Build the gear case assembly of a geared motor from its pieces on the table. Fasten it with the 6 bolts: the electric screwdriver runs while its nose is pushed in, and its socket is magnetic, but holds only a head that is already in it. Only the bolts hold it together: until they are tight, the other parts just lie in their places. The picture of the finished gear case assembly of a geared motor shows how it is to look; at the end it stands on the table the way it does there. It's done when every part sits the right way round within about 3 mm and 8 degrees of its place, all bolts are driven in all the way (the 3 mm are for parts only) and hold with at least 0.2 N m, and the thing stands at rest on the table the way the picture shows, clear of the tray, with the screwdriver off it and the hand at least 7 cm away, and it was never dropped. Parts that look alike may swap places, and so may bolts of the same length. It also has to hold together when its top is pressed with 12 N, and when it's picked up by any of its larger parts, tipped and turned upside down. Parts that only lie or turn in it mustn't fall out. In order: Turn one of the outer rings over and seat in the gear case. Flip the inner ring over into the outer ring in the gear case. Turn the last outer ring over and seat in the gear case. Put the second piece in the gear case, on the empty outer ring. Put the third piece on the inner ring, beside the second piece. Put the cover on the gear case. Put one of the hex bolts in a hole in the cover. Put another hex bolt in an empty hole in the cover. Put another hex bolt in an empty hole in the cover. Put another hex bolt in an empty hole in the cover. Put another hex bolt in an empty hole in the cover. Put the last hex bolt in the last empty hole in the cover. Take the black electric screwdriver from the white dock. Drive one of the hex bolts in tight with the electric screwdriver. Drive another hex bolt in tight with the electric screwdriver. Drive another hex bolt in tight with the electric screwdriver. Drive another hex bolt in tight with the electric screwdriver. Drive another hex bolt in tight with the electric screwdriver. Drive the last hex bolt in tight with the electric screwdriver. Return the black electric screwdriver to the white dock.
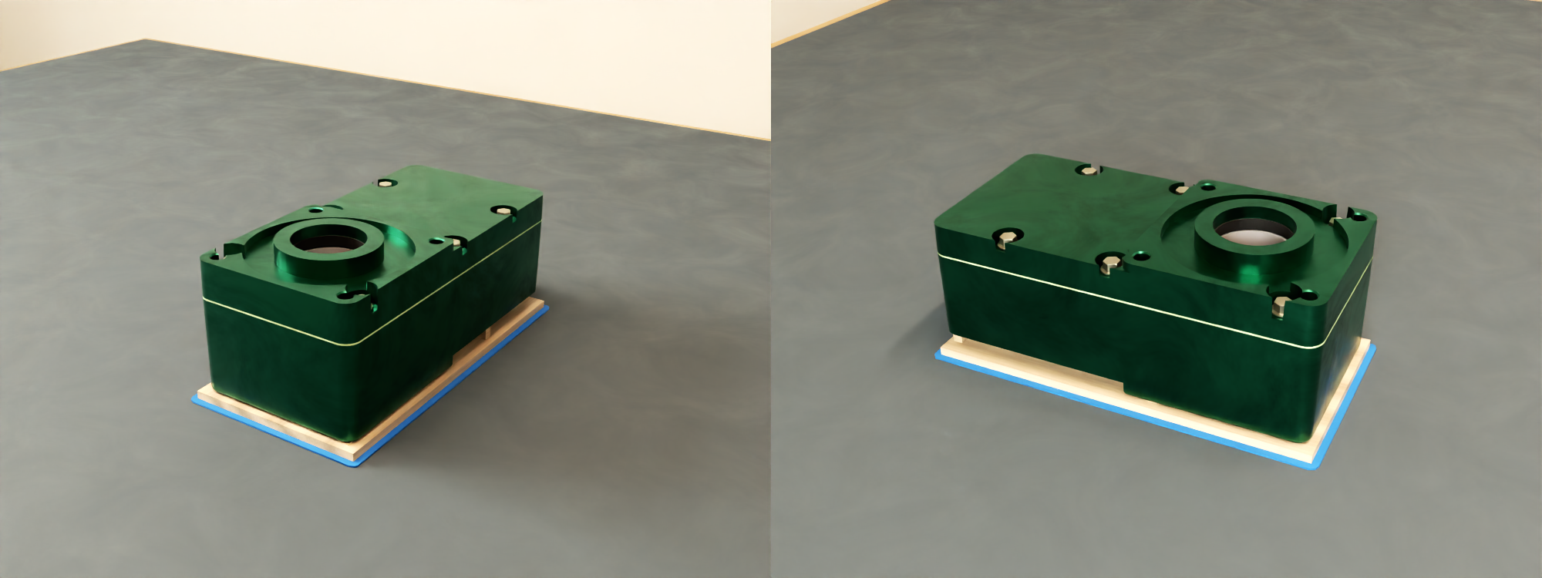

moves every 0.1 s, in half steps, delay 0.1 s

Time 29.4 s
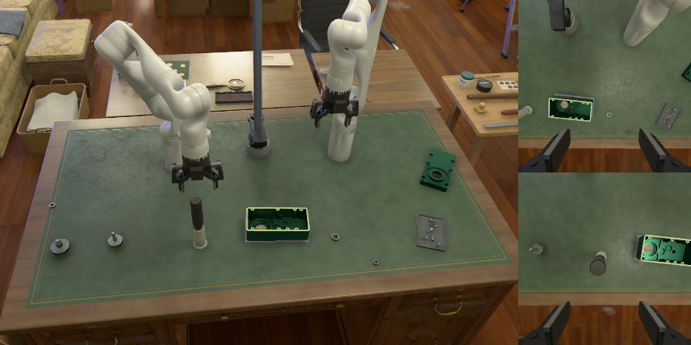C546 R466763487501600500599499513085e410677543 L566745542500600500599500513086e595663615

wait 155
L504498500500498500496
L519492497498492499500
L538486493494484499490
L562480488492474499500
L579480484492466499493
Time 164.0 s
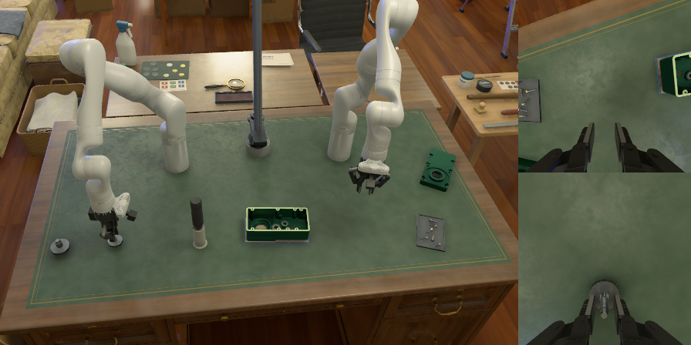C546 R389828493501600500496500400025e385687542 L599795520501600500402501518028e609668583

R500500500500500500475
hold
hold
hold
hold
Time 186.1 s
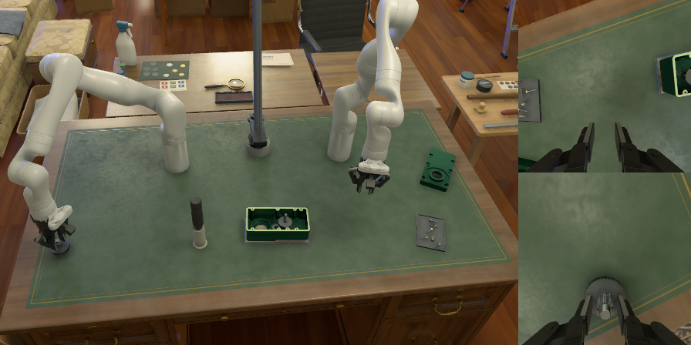C546 R346828484500600500462500408019e366699543 L599795520501600500402501518028e609668583

hold
hold
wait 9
R500496500
R503482499
R508466501
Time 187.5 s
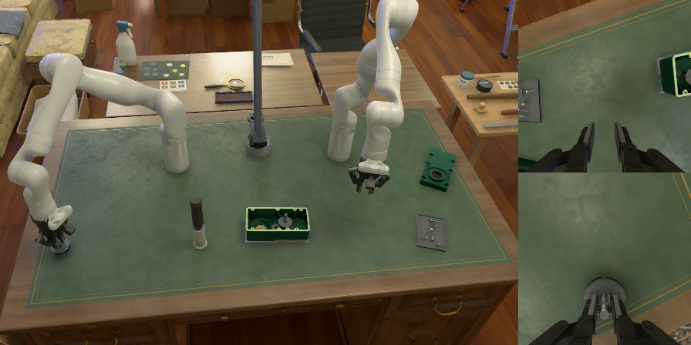C546 R346827485500600500462500408019e366699543 L599795520501600500402501518028e609668583

R514452504
R526454511500498500500
R539460517500488500500
R550464520500476500500
R569470528500470500500
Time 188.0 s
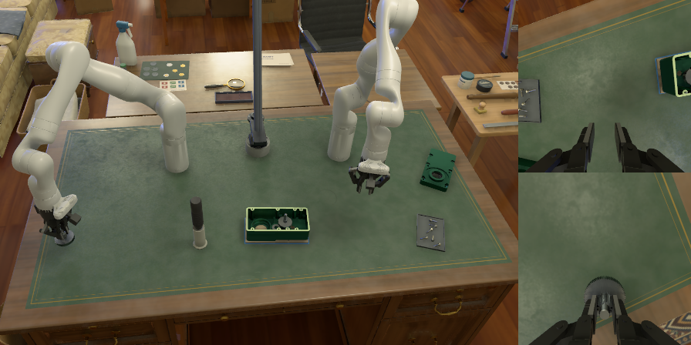C546 R354817488499600500469499405019e372690549 L599795520501600500402501518028e609668583

R584468532501470498500
R593462536501468498500
R596460539500468500500
R595462541500470500500
R596466539501470498500
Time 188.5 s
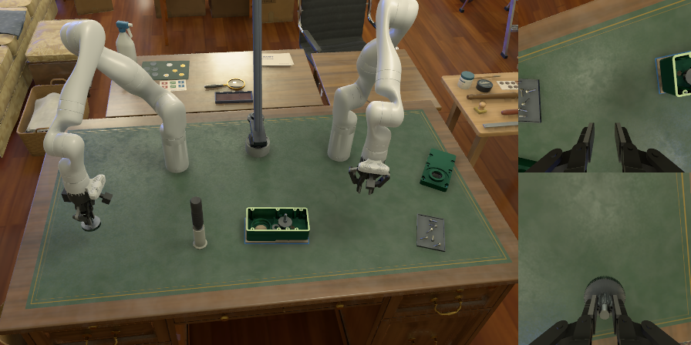C546 R378808497499600499497499400019e385678559 L599795520501600500402501518028e609668583

R594466539501468498500
R595466537501468498500
R594468534501470498500
R593470532501470498500
R595470532501468498500
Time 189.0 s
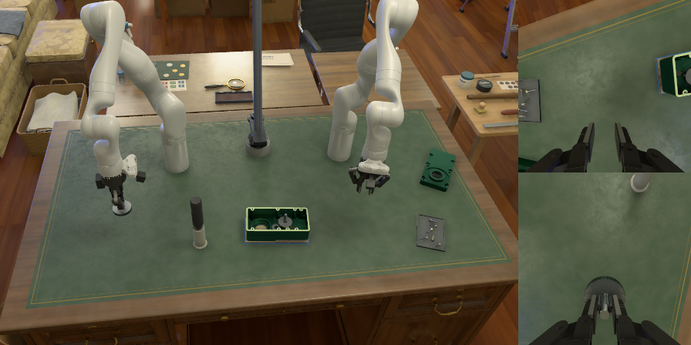C546 R402800507500600499525499403019e398670568 L599795520501600500402501518028e609668583

R597468529500466500500
R600474526500466500500
R603480523501468498500
R603484518501468498500
R603484514500466500500
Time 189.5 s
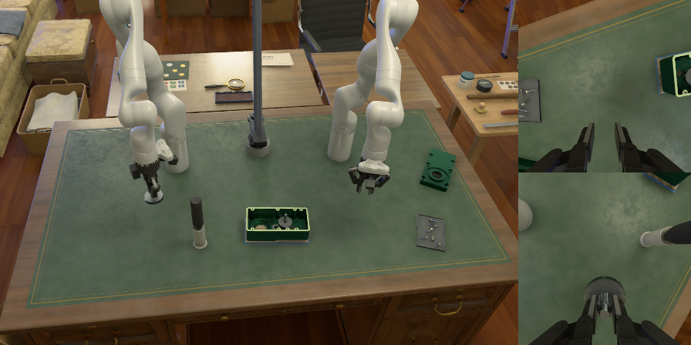C546 R428794514500600499553499415019e410666574 L599795520501600500402501518028e609668583

R605486508500466500500e508502477
R608490503501468498500
R608494503501468498500
R605498504501468498500
R603500499500468500500
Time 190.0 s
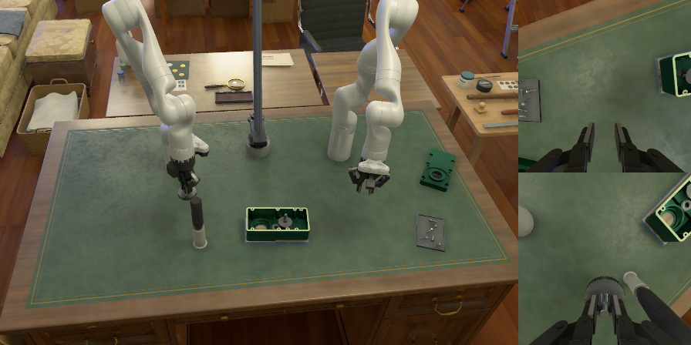C546 R456792516500600499576499435019e412668564 L599795520501600500402501518028e609668583

R600506495501468498500
R602508490499468497500
R603508488499468497500
R605506489500470500500
R607508490500470500500
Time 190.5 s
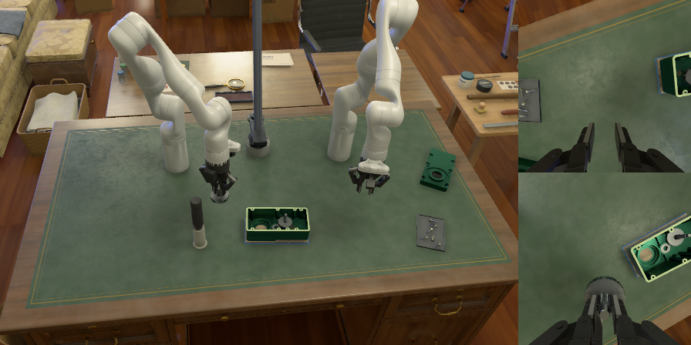C546 R483794514501600500591499459019e421675543 L599795520501600500402501518028e609668583

R608512488498468499500
R606514487498468499500
R605514484498470499500
R601514483500470500500
R584514486501468498500
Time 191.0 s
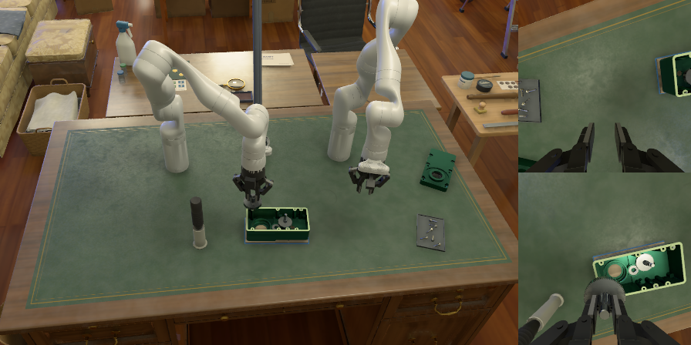C546 R508797511501600500598499483019e436683529 L599795520501600500402501518028e609668583

R565518491499468497500
R552526496498480499500
R544536499
R530546500
R519548497499500497500
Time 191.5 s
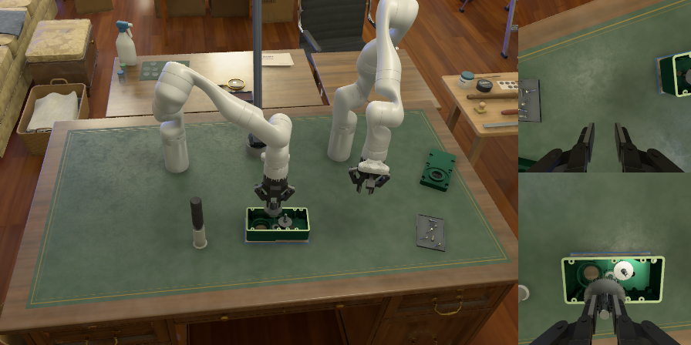C546 R524806509500600500600500500019e453695519 L599795520501600500402501518028e609668583

R509540500
R503526499
R502510501
hold
hold
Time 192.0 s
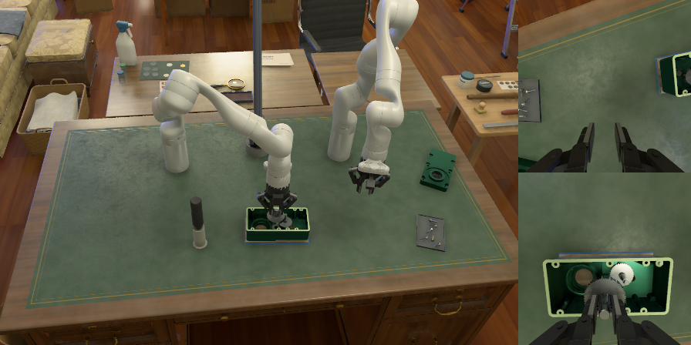C546 R525813509501600500600499501019e455698517 L599795520501600500402501518028e609668583

hold
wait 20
R501506498499500502500
R502514496500498504500
R501524498
R501528498
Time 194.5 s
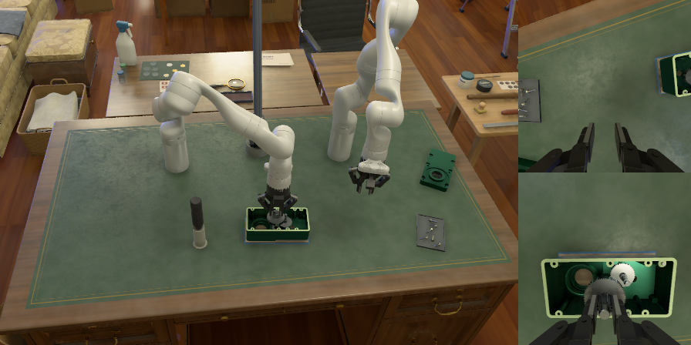C546 R525815508499600500600501501019e457699516 L599795520501600500402501518028e609668583

R502528501
R503520499
R503510499
R500506500
R502502501
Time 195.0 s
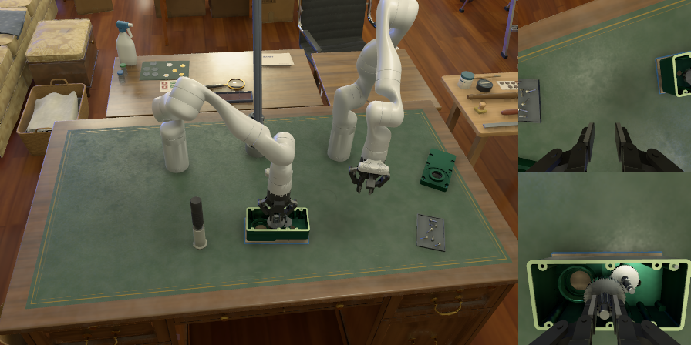C546 R526821508499600500600501501019e459702514 L599795520501600500402501518028e609668583

R502500501
R502502501
R500502500
R500506500
R500506500
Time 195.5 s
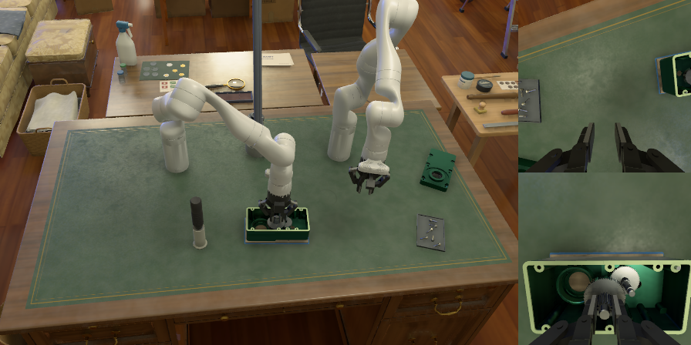C546 R526822508499600500600501502019e459702514 L599795520501600500402501518028e609668583

R500506500
R500504500
R500502500
R500502500
hold
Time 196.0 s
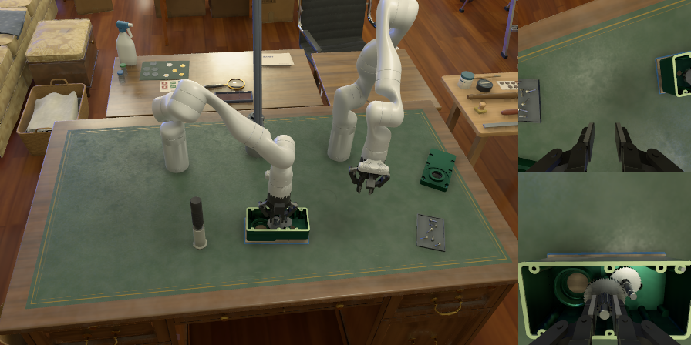C546 R526823509499600500600501501019e460703514 L599795520501600500402501518028e609668583

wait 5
R500500500500500500514
R500500500500500500510
hold
hold
hold
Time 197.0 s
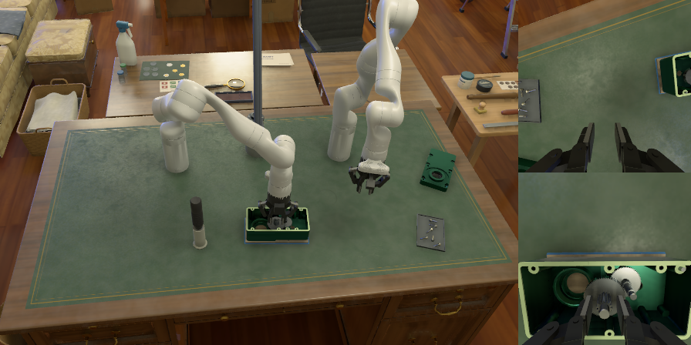C546 R526823508499600500600501501028e460703514 L599795520501600500402501518028e609668583

hold
hold
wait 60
R500490500 L509502504500496500500
R500470500 L522506514500490500500
R496448500 L545512528500482500506
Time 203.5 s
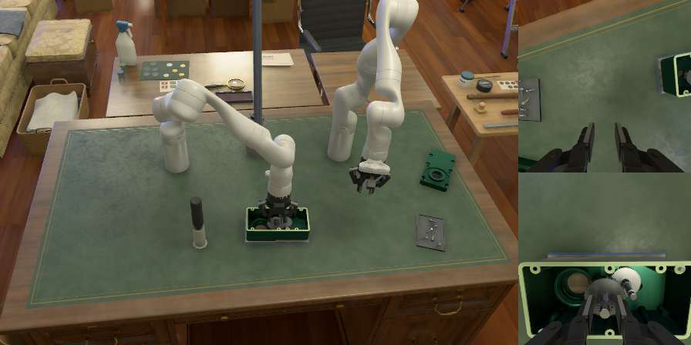C546 R526821509499600500600501502029e459702514 L601795521501600500401501514028e609668584

R486436503 L565518541500474500500
R469438506500506500500 L581522550498466499510
R456450511500514500500 L585522556498464499500
R435470515500522500500e443460526 L585522556500464500505
R413480519502528501500 L586520559500462500500
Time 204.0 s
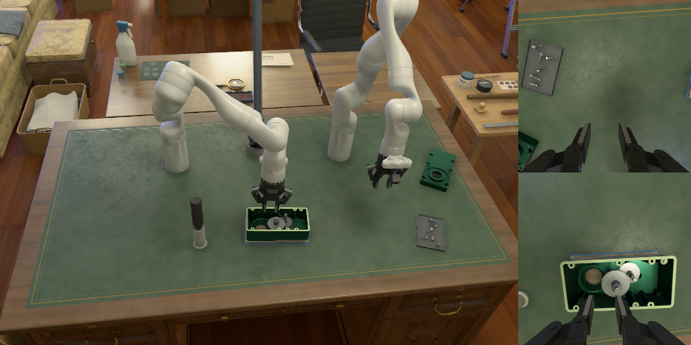C546 R517807511500600499600500493029e448691521 L620801534501600500401501486043e610667591

R399482522502532501500 L583522560500462500505
R396480525500532500500 L581522564500464500500
R395478522500532500500 L579522560500464500504
R395474522501532498500 L578520556500462500500
R395474522503532499500 L579520554501462498505
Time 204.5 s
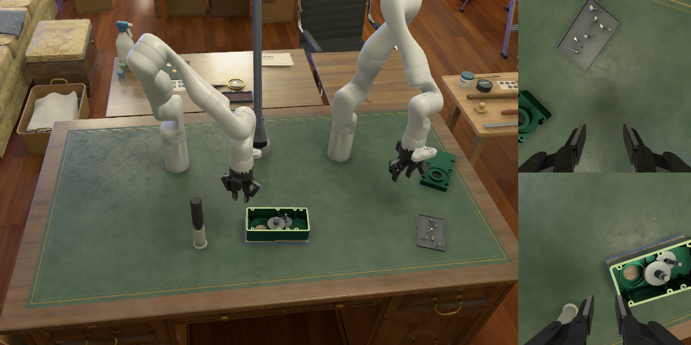C546 R490802516500600499593500464029e428678537 L641807550500600500411500454051e615667594

R396476525502532501500 L583518555501462498500
R396478525502532501500 L585518556501464498505
R395480526502532501500 L585518554500464500500
R402482525502530501500 L585520556500464500505
R415486520500526500500 L588520560501462498500
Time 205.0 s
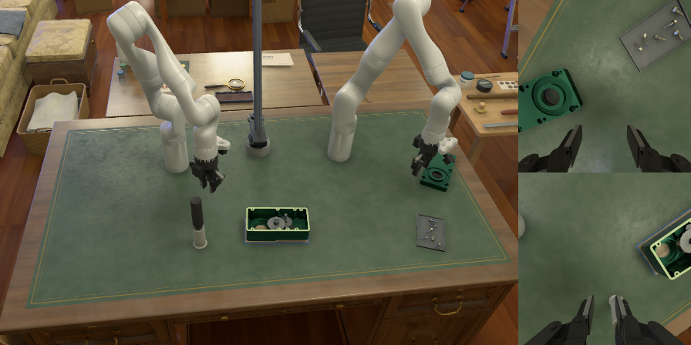C546 R463796523500600500579500439029e415668563 L663812565500600500432500427064e625670595

R435490515500520500500 L584520558501464498500
R452494510502514501500 L575520552501468498500
R472496505502508501500 L561518541501474498500e542516509
L543516527501476498500
R497500501 L530522517500482500500
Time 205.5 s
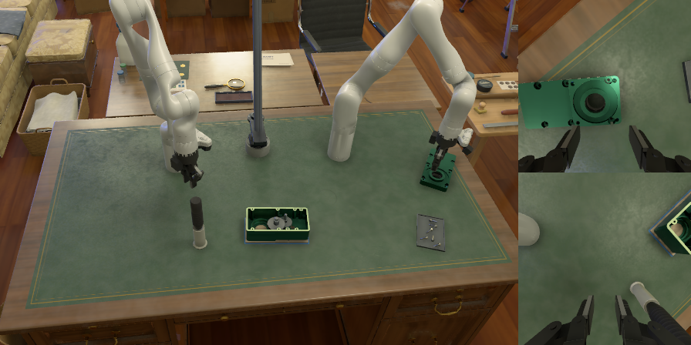C546 R452795525500600500572500431029e415665574 L680817577500600501454501411065e637674596

L525534513
L517542512500498500506
L509536504
L501524503
hold
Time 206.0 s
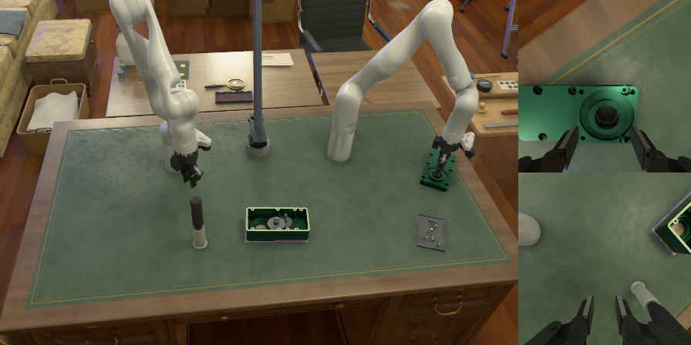C546 R452795525500600500572500431029e415665574 L684825580500600500458500409071e645679595

hold
hold
hold
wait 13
L501506498
L502516494
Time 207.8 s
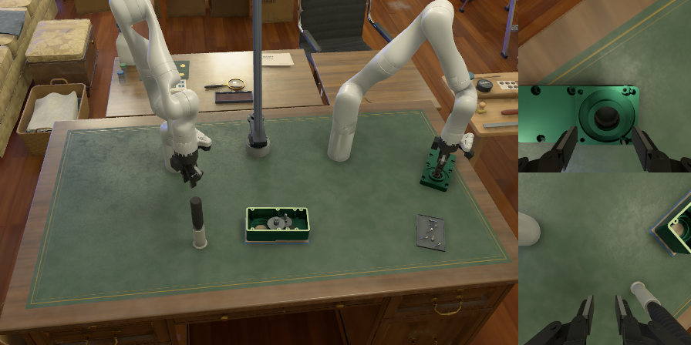C546 R452795525500600500572500431029e415665574 L684825579500600500458501409071e645679595

L501528492
L503532493498500499500
L502530496
L501524498
L503514499
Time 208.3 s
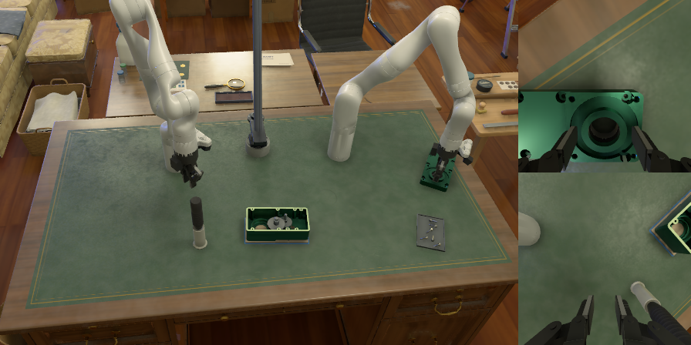C546 R452795525500600500572500431029e415665574 L685833578500600500458500409071e651683592

hold
hold
L500500500500500500460
L500500500500500500460
L500502500500500500460
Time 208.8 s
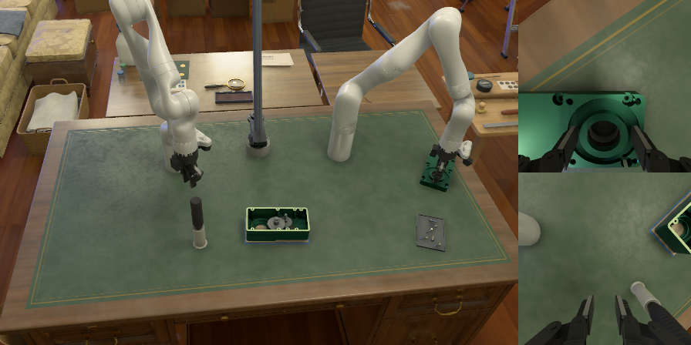C546 R452795525500600500572500431029e415665574 L685833578500600499458500409060e651683593

L501502498501500498490
L501502498501500498490
L501502498500500500490
hold
hold
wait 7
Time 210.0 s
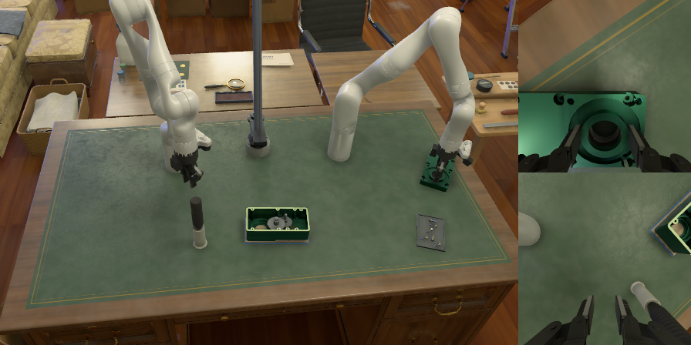C546 R452795525500600500572500431029e415665574 L685833578500600500458500409059e651683593

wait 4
L499500497
L497486497
L492468494
L482450497501502498500
L465440496503506499500
L440448494503512499500
L425456492501514498500
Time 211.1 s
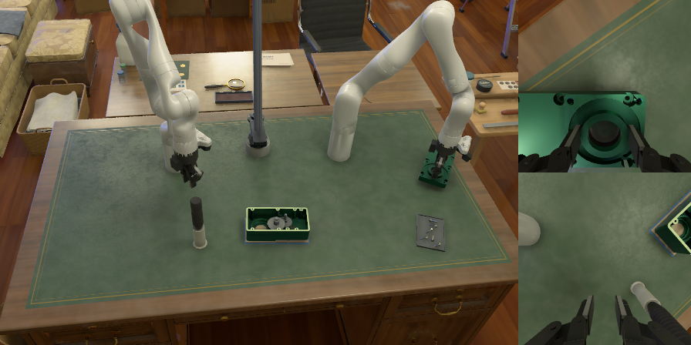C546 R452795525500600500572500431029e415665574 L679824577500600499455499411059e640676595

L414464491502516501500
L414464491502516501500
L413466491502516501500
L413466491501514498500
L415464489501514498500
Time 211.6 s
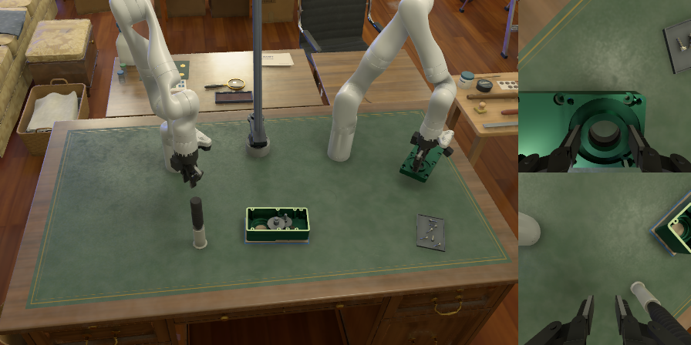C546 R452795525500600500572500431029e415665574 L657815574500600499443499418059e620668599

L415464494502516501500
L416462497502516501500
L418460497500516500500
L417462490500516500500
L416468488502514501500
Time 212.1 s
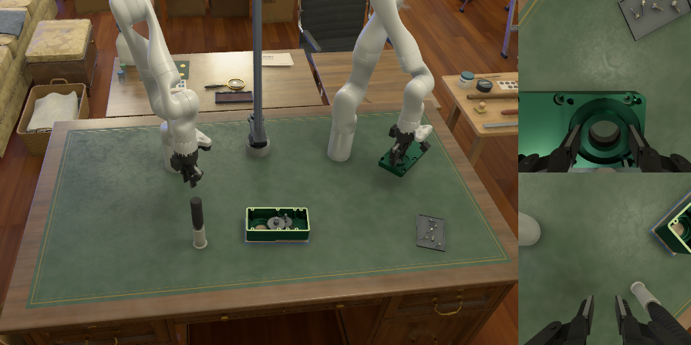C546 R452795525500600500572500431029e415665574 L635806572501600499432499426059e599663609

L414472487502514501500
L413474489500516500500
L410472485500518500500
L409472483502518501500
L413474475502516501500
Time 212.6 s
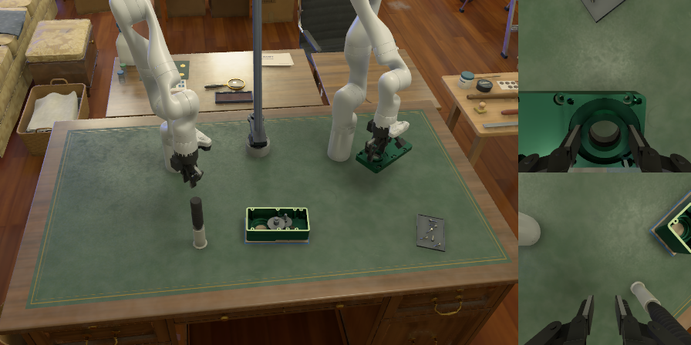C546 R452795525500600500572500431029e415665574 L612799569501600499423500437059e587664621

L414478472500516500500
L415480470500516500500
L415480470500516500500
L415484465501516503500
L415490459501518503500
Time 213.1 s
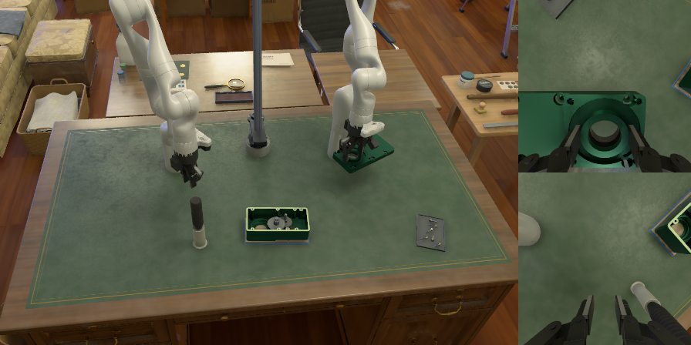C546 R452795525500600500572500431029e415665574 L590794562501600499415500448059e589664622

L414494456502518501500
L414494456500516500500
L416494457500514500500
L419496456500516500500e532508405
L420500454500516500500
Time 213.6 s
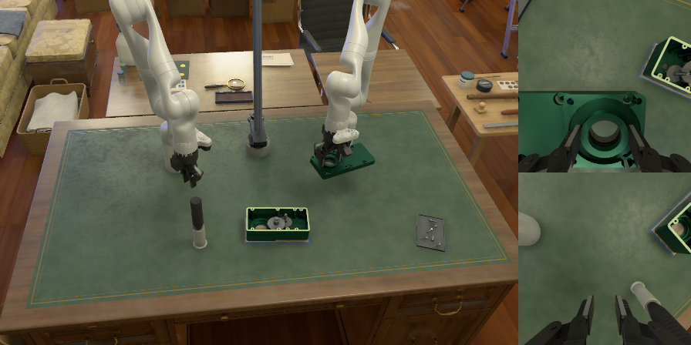C546 R452795525500600500572500431029e415665574 L568793550500600499408500461059e599664601

L420504452500516500500
L419504450500514500500
L419502450498514499500
L423502451498516499500
L427504453500516500500
